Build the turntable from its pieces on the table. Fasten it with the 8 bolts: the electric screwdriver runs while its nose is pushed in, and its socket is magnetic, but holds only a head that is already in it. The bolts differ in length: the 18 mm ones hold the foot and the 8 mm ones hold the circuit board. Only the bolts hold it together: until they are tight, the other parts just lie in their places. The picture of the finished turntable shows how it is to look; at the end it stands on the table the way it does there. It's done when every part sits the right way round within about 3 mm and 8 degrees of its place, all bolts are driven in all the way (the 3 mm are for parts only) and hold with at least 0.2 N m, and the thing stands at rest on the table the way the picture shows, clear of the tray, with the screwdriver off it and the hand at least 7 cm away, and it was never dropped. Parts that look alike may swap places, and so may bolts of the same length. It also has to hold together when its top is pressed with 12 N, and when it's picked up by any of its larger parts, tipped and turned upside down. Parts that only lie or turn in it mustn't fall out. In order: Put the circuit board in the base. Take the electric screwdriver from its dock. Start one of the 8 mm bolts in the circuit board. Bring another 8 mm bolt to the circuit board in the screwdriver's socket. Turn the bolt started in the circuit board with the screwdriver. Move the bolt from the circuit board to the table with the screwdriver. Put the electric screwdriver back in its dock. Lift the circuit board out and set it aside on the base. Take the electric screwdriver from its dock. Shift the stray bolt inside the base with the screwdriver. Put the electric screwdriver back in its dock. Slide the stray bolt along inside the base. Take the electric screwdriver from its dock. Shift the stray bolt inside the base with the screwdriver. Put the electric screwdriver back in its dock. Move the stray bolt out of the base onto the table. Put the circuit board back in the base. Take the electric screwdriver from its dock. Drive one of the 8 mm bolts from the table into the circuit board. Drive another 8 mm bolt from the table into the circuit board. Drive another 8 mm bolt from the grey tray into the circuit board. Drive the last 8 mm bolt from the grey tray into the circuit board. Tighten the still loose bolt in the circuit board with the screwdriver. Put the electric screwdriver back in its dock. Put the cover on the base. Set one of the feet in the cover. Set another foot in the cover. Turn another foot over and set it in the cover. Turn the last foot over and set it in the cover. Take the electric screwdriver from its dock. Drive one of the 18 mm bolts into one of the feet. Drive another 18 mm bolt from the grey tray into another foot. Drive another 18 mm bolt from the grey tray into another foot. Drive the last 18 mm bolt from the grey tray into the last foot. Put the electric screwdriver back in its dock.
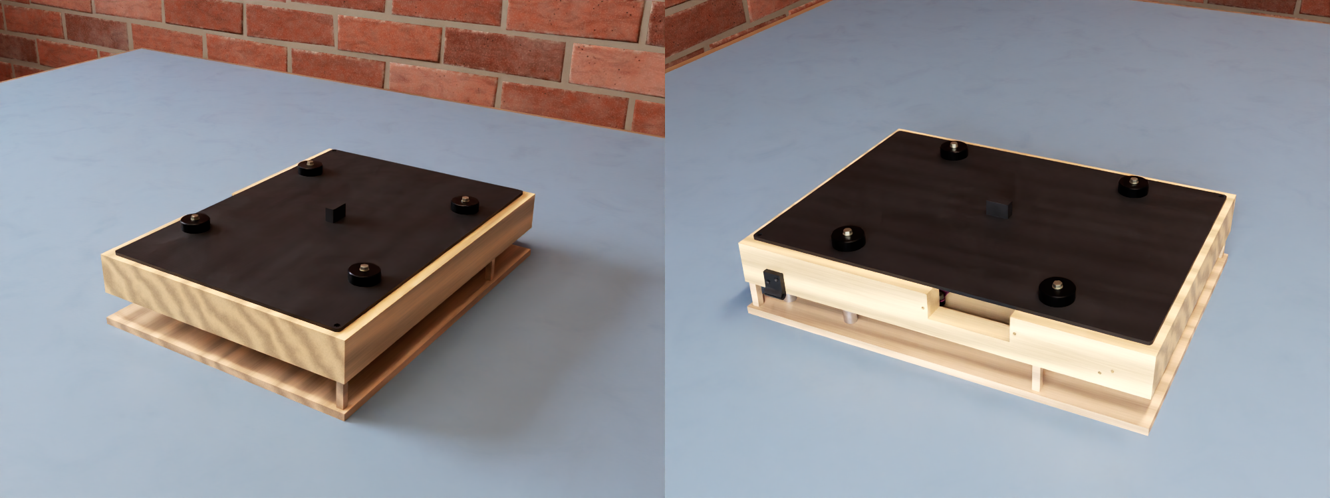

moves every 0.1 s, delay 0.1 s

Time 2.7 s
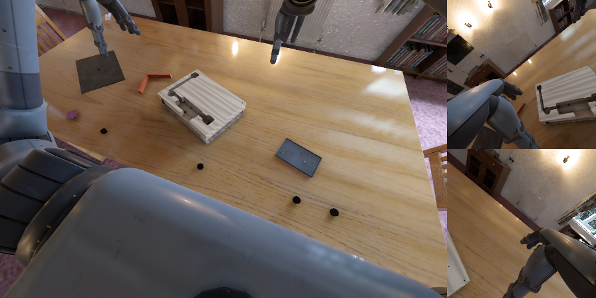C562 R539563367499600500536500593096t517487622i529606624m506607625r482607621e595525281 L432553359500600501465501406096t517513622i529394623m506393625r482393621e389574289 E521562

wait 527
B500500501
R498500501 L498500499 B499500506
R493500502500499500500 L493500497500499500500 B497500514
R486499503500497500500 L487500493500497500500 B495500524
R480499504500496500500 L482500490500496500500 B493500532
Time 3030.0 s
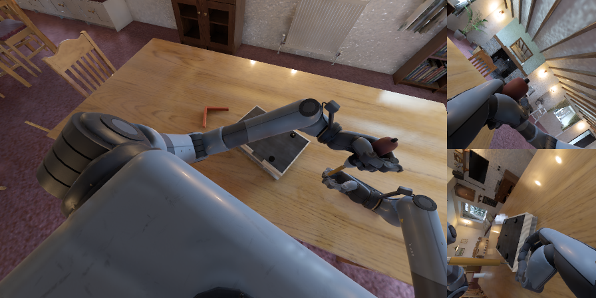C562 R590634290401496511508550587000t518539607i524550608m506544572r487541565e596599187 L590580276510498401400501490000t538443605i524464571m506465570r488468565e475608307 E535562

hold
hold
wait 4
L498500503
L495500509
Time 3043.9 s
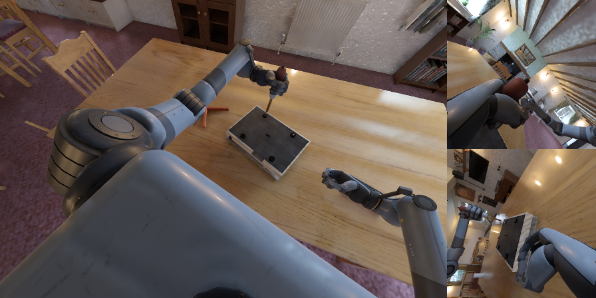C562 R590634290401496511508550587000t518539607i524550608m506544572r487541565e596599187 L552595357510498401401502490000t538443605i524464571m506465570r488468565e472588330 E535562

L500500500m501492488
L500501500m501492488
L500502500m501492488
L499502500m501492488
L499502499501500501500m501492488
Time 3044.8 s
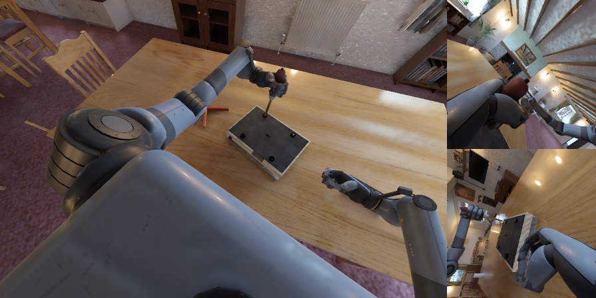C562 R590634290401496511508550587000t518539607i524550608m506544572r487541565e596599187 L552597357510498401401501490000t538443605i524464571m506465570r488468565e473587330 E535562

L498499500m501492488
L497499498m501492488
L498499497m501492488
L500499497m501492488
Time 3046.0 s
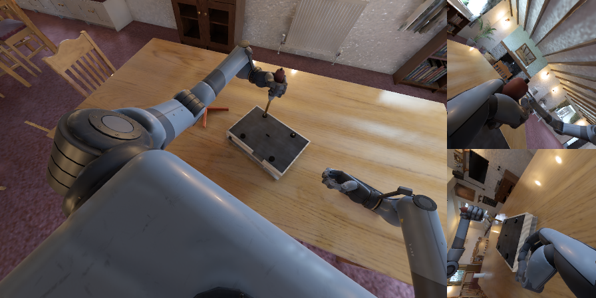C562 R590634290401496511508550587000t518539607i524550608m506544572r487541565e596599187 L551597357510499401401501490000t538443605i524463571m506465570r488468565e471589330 E535562

L504499499
L503500501
L500501502
L498501501m501492489
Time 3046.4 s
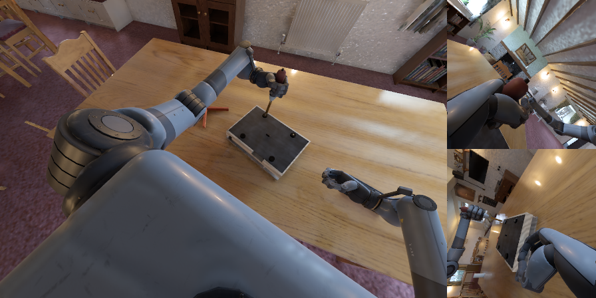C562 R590634290401496511508550587000t518539607i524550608m506544572r487541565e596599187 L552597357510499401400501490000t538443605i524463571m506465570r488468565e472588330 E535562

L498502501m501492489
Lm501492489
hold
L500502500
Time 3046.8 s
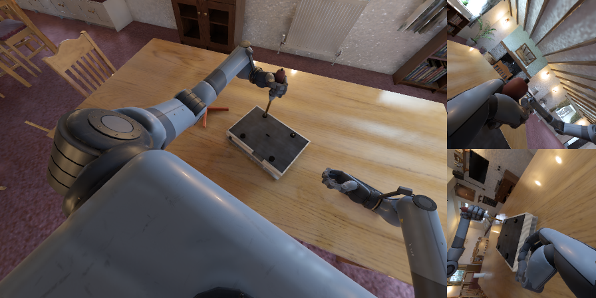C562 R590634291401496511508549587000t518539607i524550608m506544572r487541565e596599187 L552597357510499400400501490000t538443605i524463571m506464570r488468565e473588330 E535562

Lm501492488
Lm501492488
Lm501492488
Lm501492488
Lm501492488
Lm501492488
Lm501492488
Lm501492488
Lm501492488
Lm501492488
Lm501492488
Lm501492488
Lm501492488
Lm501492488
Lm501492488
Lm501492488
Lm501492488
Lm501492488
Lm501492488
Lm501492488
Lm501492488
Lm501492488
Lm501492488
Lm501492488
Lm501492488
Lm501492488
Lm501492488
Lm501492488
Li501491485m501492488
Lm501492488
Lm501492488
Lm501492488
Lm501492488
Lm501492488
Lm501492488
Lm501492488
Lm501492488
Lm501492488
Lm501492488
Lm501492488
Lm501492488
Lm501492488
Lm501492488
Lm501492488
Lm501492488
Lm501492488
Lm501492488
Lm501492488
L500501501m501492488r499490491
L500499501m501492488
L500498501m501492488
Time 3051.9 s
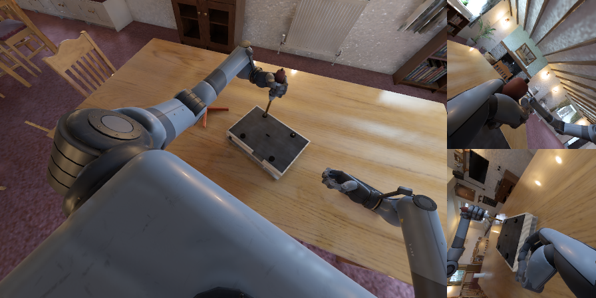C562 R590634291401496511508549587000t518539607i524550608m506544572r487541565e596599187 L552597357510499400400501490000t538443605i524463571m506464570r488468565e473588330 E535562

L500497501
L499496500
L498498499
hold
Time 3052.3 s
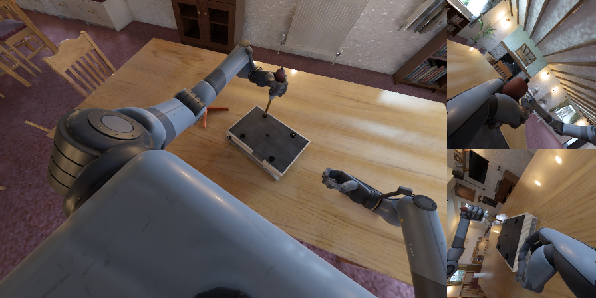C562 R590634290401496511508550587000t518539607i524550608m506544572r487541565e596599187 L551596357510499401401501490000t538443605i524463571m506464570r488468565e472588330 E535562

Lm501492487
Lm501492487
Lm501492487
Lm501492488
Lm501492488
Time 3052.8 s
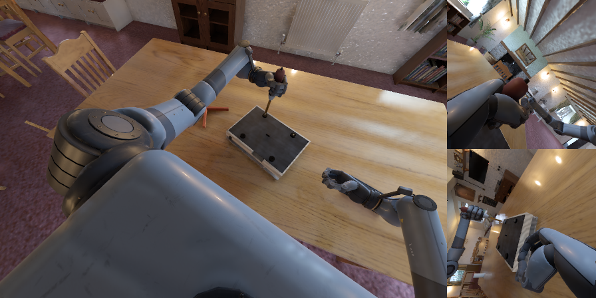C562 R590634290401496511508550587000t518539607i524550608m506544572r487541565e596599187 L551596357510498401401501490000t538443605i524463571m506465570r488468565e472588330 E535562

Lm501492488
Lm501492488
Lm501492488
Lm501492488
Lm501492488
Lm501492488
Lm501492488r500490490
Lm501492488
Lm501492488
Lm501492488
Lm501492488
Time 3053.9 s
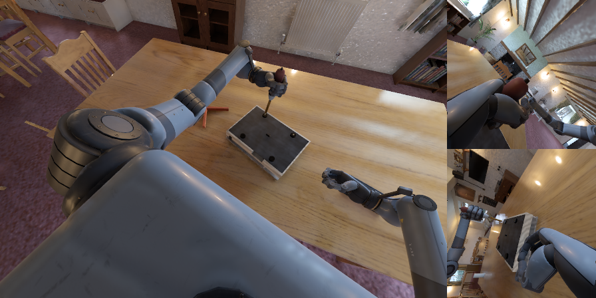C562 R590634290401496511508550587000t518539607i524550608m506544572r487541565e596599187 L551596357510498401401501490000t538443605i524464571m506465570r488468565e472588330 E535562

Lm501492488
Lm501492488
Lm501492488
Lm501492488
Lm501492488
Lm501492488
Li501491486m501492488
Lm501492488
Lm501492488
Lm501492488
Lm501492488
Lm501492488
Lm501492488
Lm501492488
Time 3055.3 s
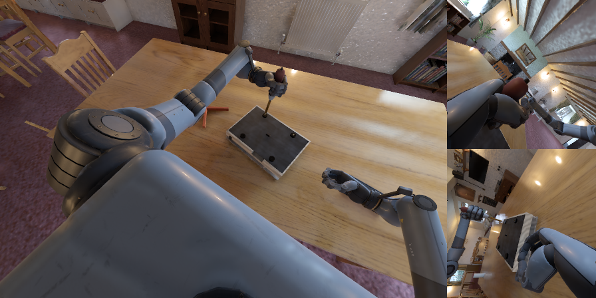C562 R590634290401496511508550587000t518539607i524550608m506544572r487541565e596599187 L551596357510498401401501490000t538443605i524463571m506465570r488468565e472588330 E535562

Lm501492488
Lm501492488
Lm501492488
Lm501492488
Lm501492488
Lm501492488
Lm501492488
Lm501492488
Lm501492488
Lm501492488
Lm501492488
Lm501492488
Lm501492488
Lm501492488
Lm501492488
Lm501492488
Lm501492488
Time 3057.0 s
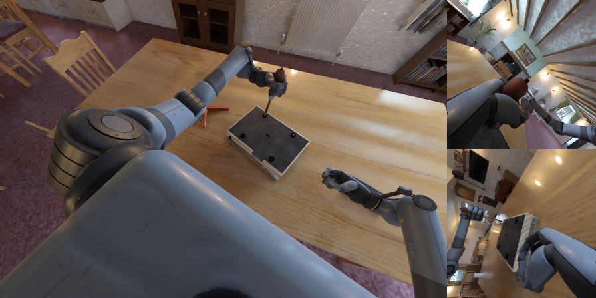C562 R590634290401496511508550587000t518539607i524550608m506544572r487541565e596599187 L551596357510498401401501490000t538443605i524463571m506465570r488468565e472588330 E535562

Lm501492488
Lm501492488
Lm501492488
Lm501492488
Lm501492488
Lm501492488
Lm501492488
Lm501492488
Lm501492488
Lm501492488
Li501491485m501492488
Li501491485m501492488
Lm501492488
Lm501492488
hold
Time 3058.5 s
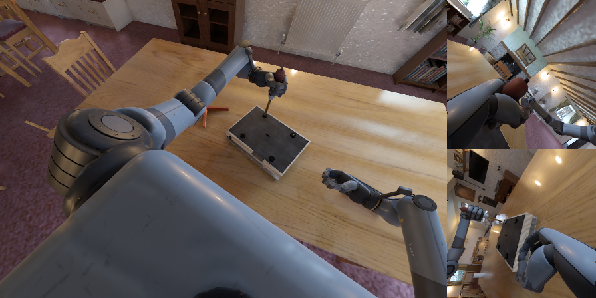C562 R590634290401496511508550587000t518539607i524550608m506544572r487541565e596599187 L551596357510498401401501490000t538443605i524464571m506465570r488468565e472588330 E535562

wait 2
Lm501492489r500490490
Lm501492489
Lm501492489
Lm501492488
Lm501492488
Lm501492488
Lm501492488
